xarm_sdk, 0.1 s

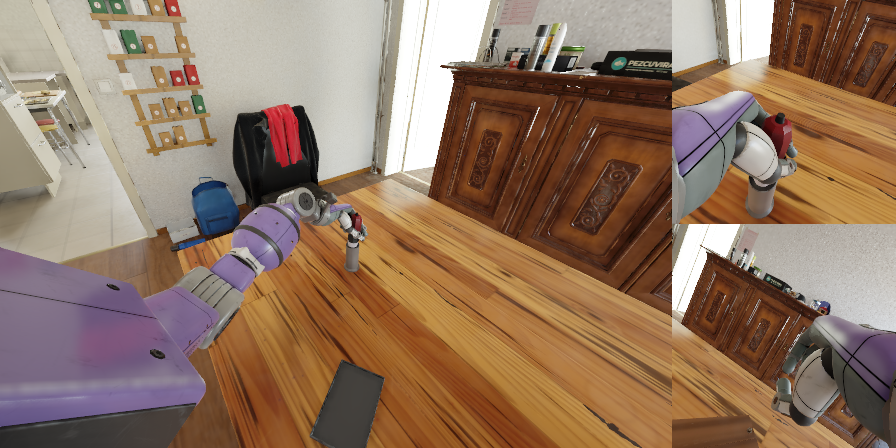R 539 -350 302, 52 13 -85, 85 0 52, 1, tips 18 35 107, 18 59 108, 6 43 74, -10 40 66. L 655 382 127, 28 -61 -74, -91 -42 0, 0, tips 15 -36 124, 23 -51 125, 6 -53 125, -10 -41 65. Base. Head 40 35. Camera 154 57 572, 63 53 -57, 64 -77 0
right.set_servo_cartesian([538.9, -349.9, 302.4, 148.5, -6.3, 93.8])
right.set_gripper_position(12)
right.move_thumb(17.6, 34.9, 106.6)
right.move_index(18.2, 59.2, 107.8)
right.move_middle(5.9, 43.2, 73.9)
right.move_ring(-10.0, 39.9, 65.9)
left.set_servo_cartesian([655.0, 381.7, 127.5, 180.0, -42.1, -65.0])
left.set_gripper_position(4)
left.move_thumb(15.2, -36.3, 123.8)
left.move_index(23.3, -50.6, 124.9)
left.move_middle(6.4, -52.7, 124.9)
left.move_ring(-9.9, -40.7, 65.3)
base.move(0.0, 0.0, 0.0)
head.move(39.8, 34.6)

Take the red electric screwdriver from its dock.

right.set_servo_cartesian([538.8, -349.9, 302.5, 148.5, -6.3, 93.8])
right.set_gripper_position(14)
right.move_thumb(17.6, 34.6, 106.1)
right.move_index(18.8, 59.6, 107.8)
right.move_middle(6.2, 43.4, 73.7)
right.move_ring(-10.0, 39.8, 65.9)
left.set_servo_cartesian([654.9, 381.9, 127.8, 180.1, -42.1, -65.1])
left.set_gripper_position(0)
left.move_thumb(20.2, -70.3, 105.8)
left.move_index(19.3, -34.6, 116.9)
left.move_middle(4.4, -36.7, 114.9)
left.move_ring(-9.9, -40.4, 62.8)
base.move(-0.1, -0.1, 0.0)
